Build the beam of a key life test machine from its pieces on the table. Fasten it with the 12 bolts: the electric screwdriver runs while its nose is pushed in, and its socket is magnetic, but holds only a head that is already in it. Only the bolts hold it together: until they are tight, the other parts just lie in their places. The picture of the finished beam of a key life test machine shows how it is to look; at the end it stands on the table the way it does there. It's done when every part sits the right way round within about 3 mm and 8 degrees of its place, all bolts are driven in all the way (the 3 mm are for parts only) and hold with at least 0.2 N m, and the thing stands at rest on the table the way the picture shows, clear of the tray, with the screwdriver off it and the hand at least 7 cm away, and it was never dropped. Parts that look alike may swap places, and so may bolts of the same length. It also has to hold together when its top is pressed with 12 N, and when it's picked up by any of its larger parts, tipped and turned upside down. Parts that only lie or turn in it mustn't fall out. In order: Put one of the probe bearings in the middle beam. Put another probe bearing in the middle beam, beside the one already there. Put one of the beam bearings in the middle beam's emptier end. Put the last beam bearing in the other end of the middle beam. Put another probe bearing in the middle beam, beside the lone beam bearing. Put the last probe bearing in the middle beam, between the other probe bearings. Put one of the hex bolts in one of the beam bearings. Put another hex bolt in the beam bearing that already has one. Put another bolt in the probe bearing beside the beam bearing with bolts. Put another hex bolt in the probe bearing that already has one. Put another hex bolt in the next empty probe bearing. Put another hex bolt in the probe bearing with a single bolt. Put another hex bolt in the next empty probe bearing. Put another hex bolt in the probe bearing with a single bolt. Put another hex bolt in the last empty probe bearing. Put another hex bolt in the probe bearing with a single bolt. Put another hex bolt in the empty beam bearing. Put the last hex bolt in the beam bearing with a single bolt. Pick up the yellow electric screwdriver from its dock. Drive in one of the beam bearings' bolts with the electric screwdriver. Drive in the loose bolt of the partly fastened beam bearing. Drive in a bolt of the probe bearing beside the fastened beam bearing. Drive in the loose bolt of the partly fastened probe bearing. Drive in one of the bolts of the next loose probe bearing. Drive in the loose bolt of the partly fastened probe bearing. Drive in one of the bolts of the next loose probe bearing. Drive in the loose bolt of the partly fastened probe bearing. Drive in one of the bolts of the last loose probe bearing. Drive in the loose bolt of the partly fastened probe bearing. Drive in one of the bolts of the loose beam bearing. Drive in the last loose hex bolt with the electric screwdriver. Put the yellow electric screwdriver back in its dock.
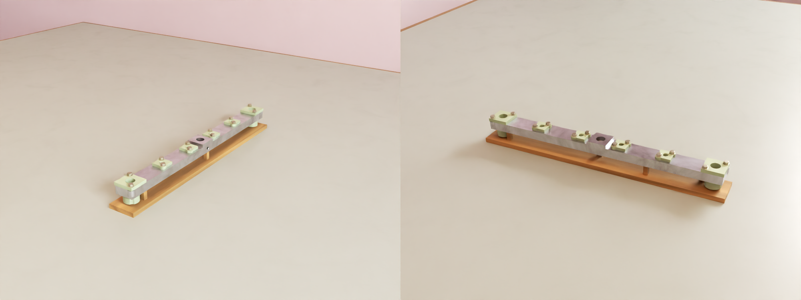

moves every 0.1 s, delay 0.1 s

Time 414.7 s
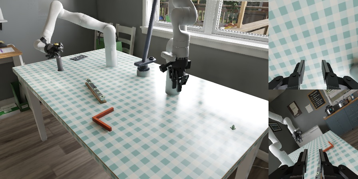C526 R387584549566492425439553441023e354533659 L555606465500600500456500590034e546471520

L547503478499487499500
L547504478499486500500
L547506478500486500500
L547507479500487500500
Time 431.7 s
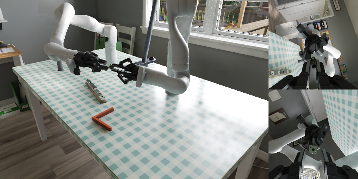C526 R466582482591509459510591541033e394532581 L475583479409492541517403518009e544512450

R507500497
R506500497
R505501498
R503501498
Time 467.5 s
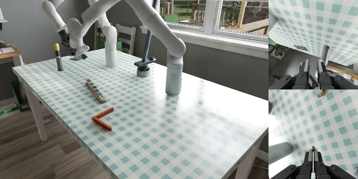C526 R392597609546589496417541462002e412479636 L402598582475564572426535443015e485500536

R508508463491487500500 L498502503
R506507470493490500500
R504505480495493500500
R503504488497496500500
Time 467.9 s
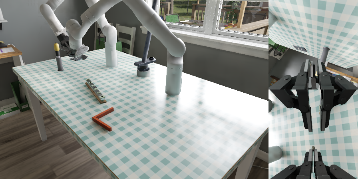C526 R395601594547588495426537444002e409482631 L401599583475564572426536442015e484500536

hold
R500500499
hold
R499500500500500500500
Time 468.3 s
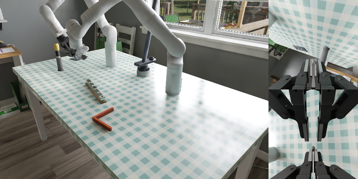C526 R395601592547588495427536442002e408482631 L401599583475564572426536442015e484500536

hold
R500500500
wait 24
L500500501
L499501503
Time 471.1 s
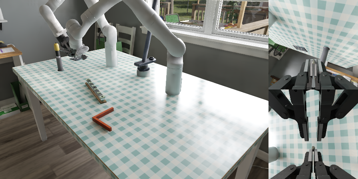C526 R395601592547588495427536442002e408482631 L401599583474564572426536442015e484500536

L497503505500500499500
L496505507
L496505507
L497504507500499500500
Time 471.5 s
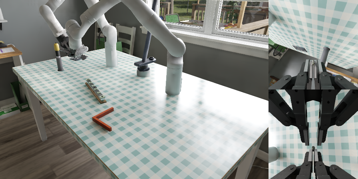C526 R395601592547588495427536442002e408482631 L400600586475565572427536442015e483502537

L498503505
hold
L499501500
hold
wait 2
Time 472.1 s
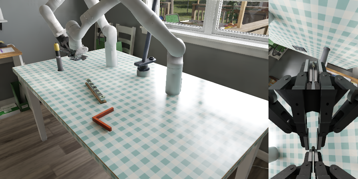C526 R395601592547588495427536442002e408482631 L399601587475565572427536442015e483502538

L500501500500500500485
hold
hold
hold
hold
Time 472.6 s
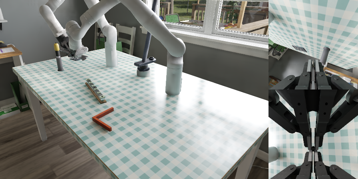C526 R395602592547588495427536442002e408482631 L399601587475564572427536442005e483502538

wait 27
R500499500500500500514
R500499500500500500503
hold
R500500502 L499500497
R498501505 L500497497
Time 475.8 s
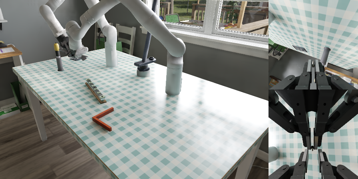C526 R395601592547588495427536442012e408482631 L399602587475564572427536442005e482502538

R494504512501503500500 L502495495498502502500
R491505519503505501500 L503494492496505505500
R488506528505508502500 L505495490493508507500
R486505535506511503500 L508495489490510509500
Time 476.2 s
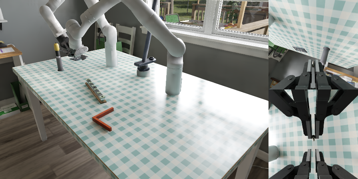C526 R393603598546589495424536446008e408481633 L400600584475566571423531444005e485500538

R485505542507514504500 L509496489488513512500
R486505545507515504500 L509499489487516514500
R487505548508516504500e507495510 L510503489486518514500
R488504547508517504500 L512503491486518513500
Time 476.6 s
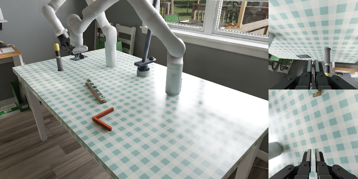C526 R386605616540591495413536467008e410479639 L404599579476573564409506458005e489496538

R490503547508516504500 L512505493485518513500
R490502548507516505500 L511507492485518513500
R490503548507516504500 L510508492486519512500
R490504548507517504500 L511508492486519511500
